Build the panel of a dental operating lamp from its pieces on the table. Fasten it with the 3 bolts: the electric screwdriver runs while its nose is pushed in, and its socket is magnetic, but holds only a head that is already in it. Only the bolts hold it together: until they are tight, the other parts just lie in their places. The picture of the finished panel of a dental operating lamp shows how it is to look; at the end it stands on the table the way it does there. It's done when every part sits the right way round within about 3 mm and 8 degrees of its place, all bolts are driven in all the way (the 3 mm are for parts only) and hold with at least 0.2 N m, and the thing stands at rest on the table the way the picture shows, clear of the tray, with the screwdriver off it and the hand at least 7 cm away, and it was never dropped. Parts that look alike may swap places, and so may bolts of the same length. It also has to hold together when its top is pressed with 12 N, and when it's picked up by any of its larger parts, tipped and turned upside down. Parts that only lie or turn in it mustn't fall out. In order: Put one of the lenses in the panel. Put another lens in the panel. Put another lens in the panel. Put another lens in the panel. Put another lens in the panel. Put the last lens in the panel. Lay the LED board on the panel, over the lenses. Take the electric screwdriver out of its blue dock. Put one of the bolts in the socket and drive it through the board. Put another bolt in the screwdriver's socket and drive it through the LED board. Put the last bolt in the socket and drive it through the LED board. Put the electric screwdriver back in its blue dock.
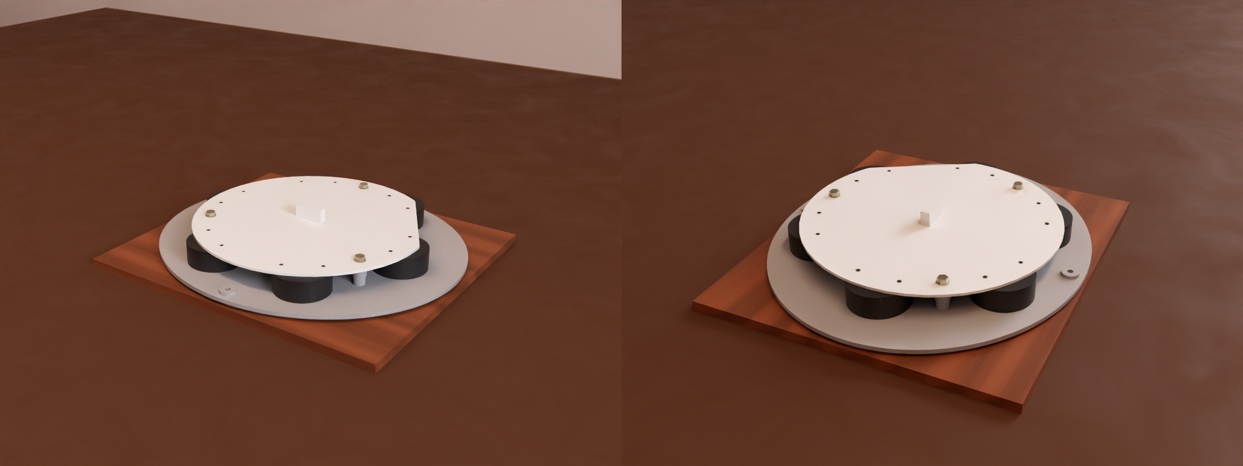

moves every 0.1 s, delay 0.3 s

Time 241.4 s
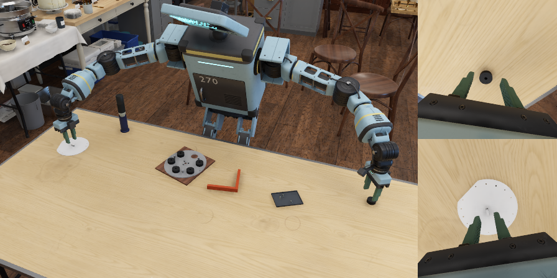C536 R329769613500600500554499584030e376691670 L661766512500600500487500599052e641687582

L504517501
L502511501
L501506501500500500503
hold
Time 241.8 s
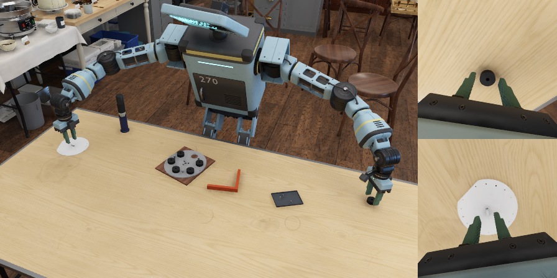C536 R329769613500600500554499584030e376691670 L664775512500600500487500599051e638692578

L500500500500500500494
L500500500500500500466
hold
hold
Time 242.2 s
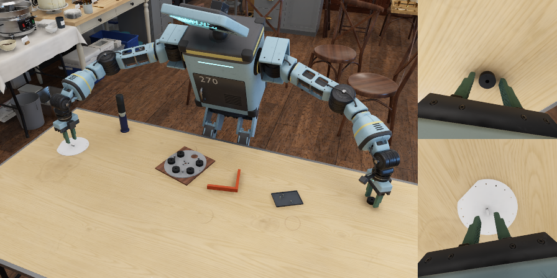C536 R329769613500600500554499584030e376691670 L664776512500600500487500599054e637693578

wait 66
L500498500
L500493499500501500500
L498486500
L489476504500503500500
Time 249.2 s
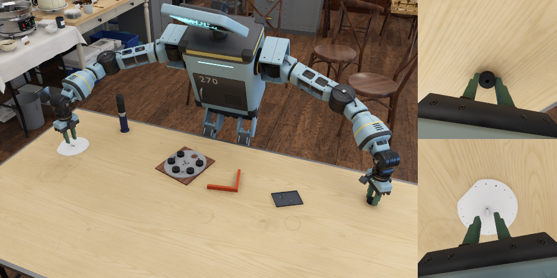C536 R329769613500600500554499584030e376691670 L664776512500600500487500599035e637693578

L480472509500506500500
L466481515501507501500
L456493519501508501500
L452499520501509501500
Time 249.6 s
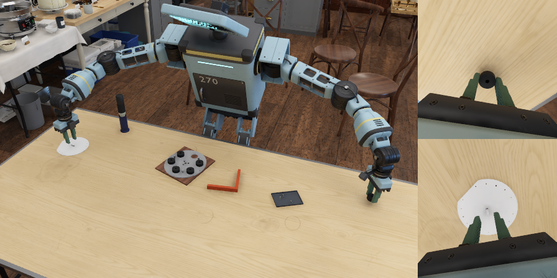C536 R329769613500600500554499584030e376691670 L662770512501600500489500599035e641689582

L451499520501509501500
L451499519501509501500
L451499519501509501500
L451500519501509501500
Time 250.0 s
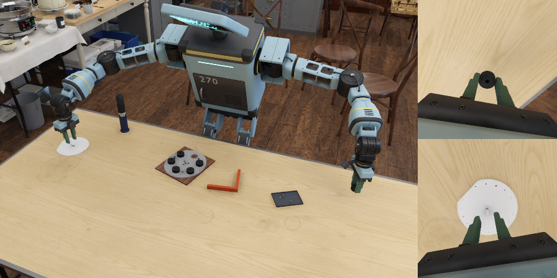C536 R329769613500600500554499584030e376691670 L645765520500600500502500600035e648681591

L451500519501509501500
L452500519501509501500
L452500518501509501500
L452500518501509501500
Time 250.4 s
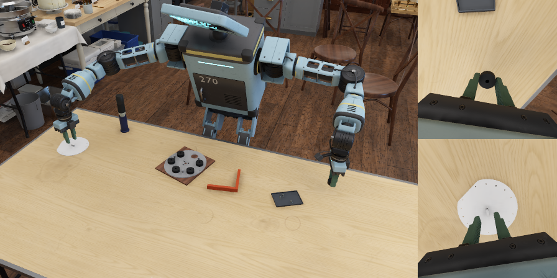C536 R329769613500600500554499584030e376691670 L623764529500600501516499599035e649679594

L452500518501509501500
L453500519501509501500
L454501520501509501500
L453501519501509501500e487510481
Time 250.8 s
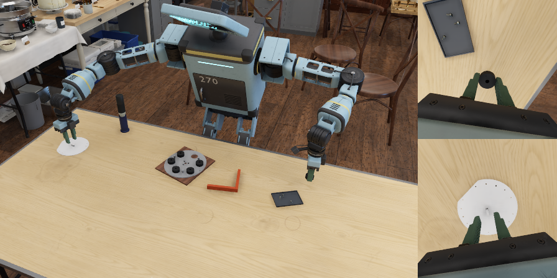C536 R329769613500600500554499584030e376691670 L602764538499600502529498596035e648681592

L451500518501509501500
L451499518500509501500
L451501519500509501500e478516474
L452499519501509501500
